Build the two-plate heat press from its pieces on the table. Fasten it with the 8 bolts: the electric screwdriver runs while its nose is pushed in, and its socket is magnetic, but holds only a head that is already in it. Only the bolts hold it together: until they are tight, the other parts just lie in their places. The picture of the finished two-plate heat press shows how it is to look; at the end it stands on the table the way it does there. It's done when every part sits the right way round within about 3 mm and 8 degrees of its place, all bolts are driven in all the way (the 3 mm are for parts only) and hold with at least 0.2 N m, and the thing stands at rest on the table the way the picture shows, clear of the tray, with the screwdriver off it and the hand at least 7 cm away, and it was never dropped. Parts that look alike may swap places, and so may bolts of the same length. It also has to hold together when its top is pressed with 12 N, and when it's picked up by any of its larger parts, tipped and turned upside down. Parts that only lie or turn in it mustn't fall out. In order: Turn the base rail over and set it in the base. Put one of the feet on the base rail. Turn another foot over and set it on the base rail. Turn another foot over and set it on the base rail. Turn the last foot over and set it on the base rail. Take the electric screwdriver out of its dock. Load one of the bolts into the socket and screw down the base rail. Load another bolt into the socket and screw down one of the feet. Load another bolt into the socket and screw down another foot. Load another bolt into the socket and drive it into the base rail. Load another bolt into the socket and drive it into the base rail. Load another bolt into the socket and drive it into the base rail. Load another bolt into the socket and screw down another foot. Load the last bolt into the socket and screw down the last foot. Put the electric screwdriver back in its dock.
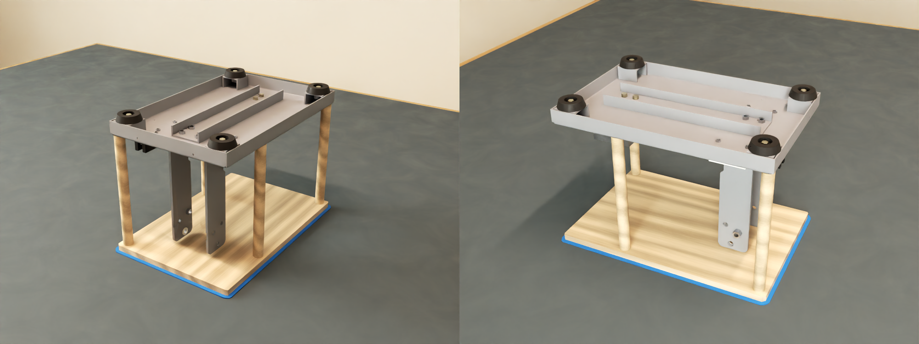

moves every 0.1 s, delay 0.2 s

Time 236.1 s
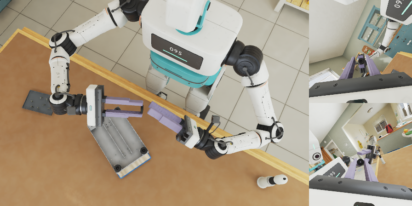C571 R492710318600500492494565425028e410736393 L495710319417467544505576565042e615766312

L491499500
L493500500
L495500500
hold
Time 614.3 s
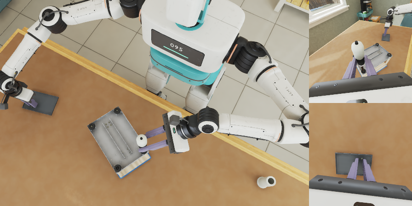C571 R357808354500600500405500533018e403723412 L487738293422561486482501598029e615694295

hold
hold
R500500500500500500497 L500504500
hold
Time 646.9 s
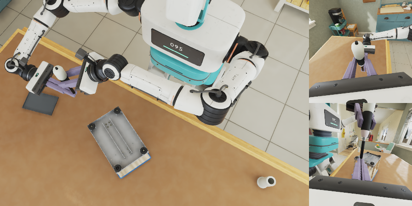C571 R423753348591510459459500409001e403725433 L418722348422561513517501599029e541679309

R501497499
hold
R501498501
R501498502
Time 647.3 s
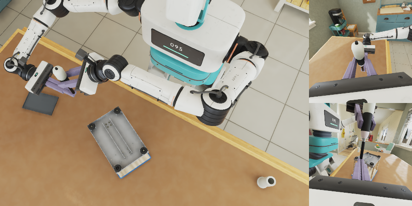C571 R423752348591510459459500409001e403725433 L418722348422561513517501599029e541679309

R500498501
hold
R501500499
R501501499
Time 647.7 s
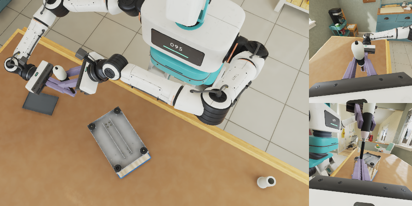C571 R423752348591510459459500409001e403725433 L419722348422561513517500599029e541679309

R501502499
R501503499
hold
hold
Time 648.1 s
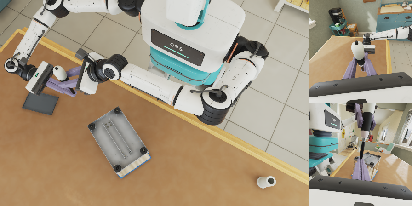C571 R423753348591509459459500409001e403725433 L419723348422562513517501599029e540679309

hold
hold
R500500500
hold
hold
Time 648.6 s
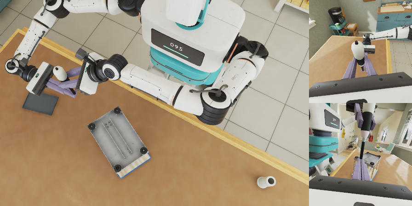C571 R423754348591509459459500409001e403725432 L419723348422562513517501599029e540679309

hold
hold
hold
hold
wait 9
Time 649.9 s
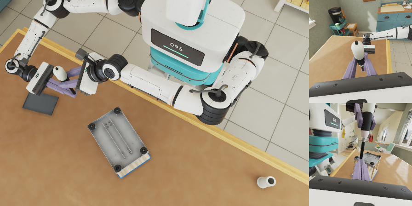C571 R423754348591509459459500409001e403725432 L419723348422562513517501599029e540679309

hold
hold
hold
hold
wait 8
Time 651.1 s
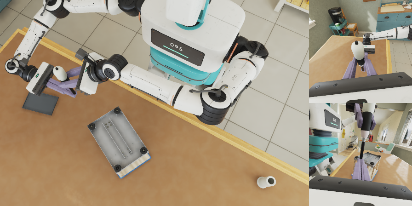C571 R423754348591509459459500409001e403725432 L419723348422562513517501599029e540679309

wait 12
R501500500500500500514
R501500500500500500511
hold
hold
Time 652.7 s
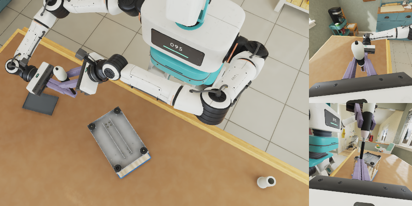C571 R423754348591509459459500409009e403725432 L419723348423562513517501599029e540679309

hold
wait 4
R500502500 L500497500
R500504500 L500494499
R502508504 L502487496500498500500
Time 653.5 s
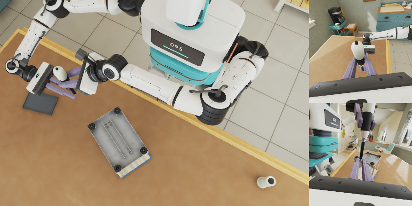C571 R423754348591509459459500409012e403725432 L419724348422562513517501599029e540680309

R504510509 L505481491500496500500
R507507514 L511478483500494501500
R510503519 L516479473500492500500
R512497521 L521483465500492500500
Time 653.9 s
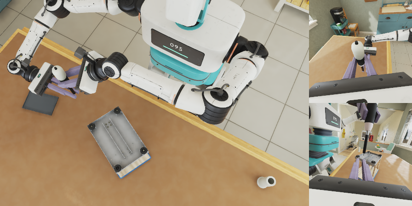C571 R424757350591509459459500409012e404726435 L420718345422562510513501599029e543676309

R513493521 L524489461500492500500
R510492517500500500500 L526493457500492500500
R506493511 L527495455500493500500
R503496505 L528499455500493500500e532500487
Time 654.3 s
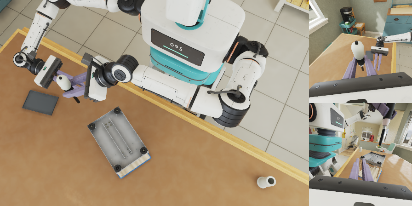C571 R430756359591509459459500409012e405721446 L429711329421562500501501600029e555673303

L528502456500493500500
L527503456500493500500
L527506455500493500500
L527509456500493500500
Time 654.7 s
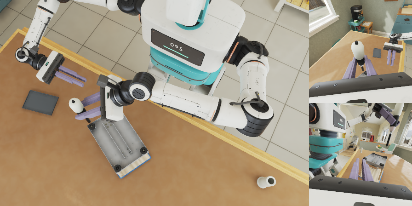C571 R431754361591509459459500409012e406720447 L442711310421561492490501599029e570675297

L527513457500493500500
L525517460500493499500e524508494
L523520462500492500500
L520523466500492500500
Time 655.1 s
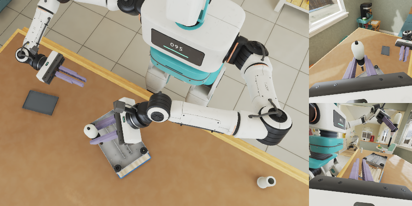C571 R431754361591509459459500409012e406720447 L453716290423561484480500598029e582679294

L517527471500492500500
L511526481500493500500
L505523492500496500500
R500500501 L502516498500498500500
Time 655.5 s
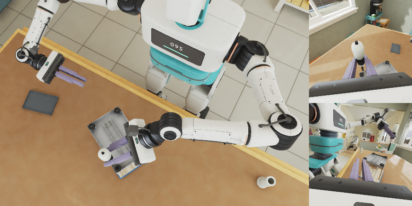C571 R431754361591509459459500409012e406720447 L462727276425562475468500595029e588684292

L501510500
L500504501
L500501500
hold
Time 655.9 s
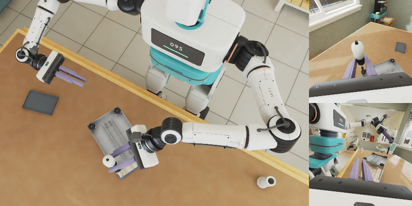C571 R431754361591509459459500409012e406720447 L462734275426562473466500594029e587687291

hold
hold
hold
hold
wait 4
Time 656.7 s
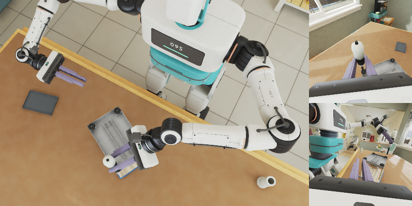C571 R431754361591509459459500409012e406720447 L462734275426562473466500594029e587687291

hold
hold
hold
hold
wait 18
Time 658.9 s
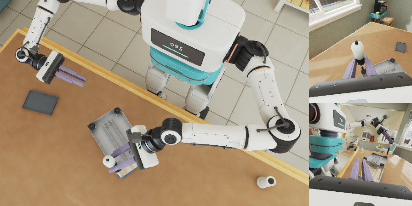C571 R431754361591509459459500409012e406720447 L462734275426562473466500594029e587687291

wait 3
L500500501
L500502501e499497501
L500504501
L501505500499500500500
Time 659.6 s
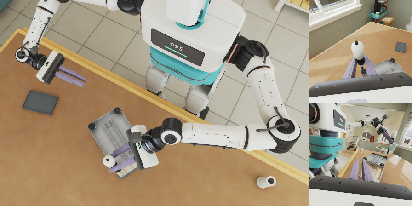C571 R431754361591509459459500409012e406720447 L462735275426562473466500594029e587686291

L501507500
L501505500
L501503500
L501503500
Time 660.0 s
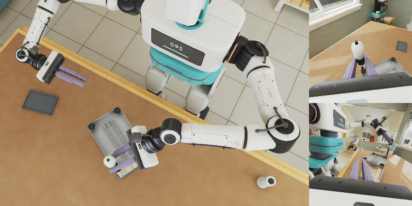C571 R431754361591509459459500409012e406720447 L462737275426562472466501594029e587687291

L500503500
L500504500
L500505500
hold
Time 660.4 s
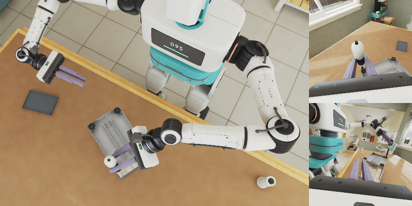C571 R431754361591509459459500409012e406720447 L462738275426561472466501594029e587688290

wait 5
L499503500
L500501500
L500499500
L499499500
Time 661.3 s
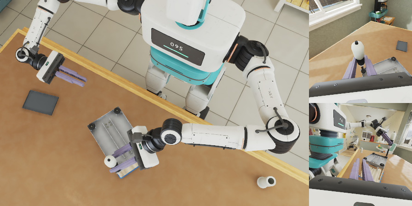C571 R431754361591509459459500409012e406720447 L462738275426561472466501594029e587688290

L499498500
L499499500
L500500500
L500502500
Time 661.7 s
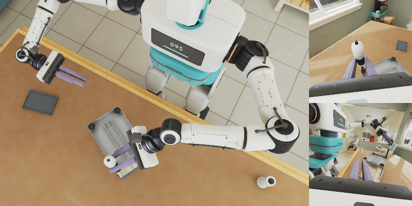C571 R431754361591509459459500409012e406720447 L462738275426562472466501594029e587688290

L500503500
L500502500
hold
hold
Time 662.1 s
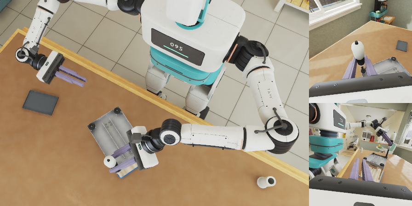C571 R431754361591509459459500409012e406720447 L462739275426562472466501594029e587688290

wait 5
L500500500
hold
L500502500
L500504500500500499500
L500505500
L501507500501500499500
L501507500
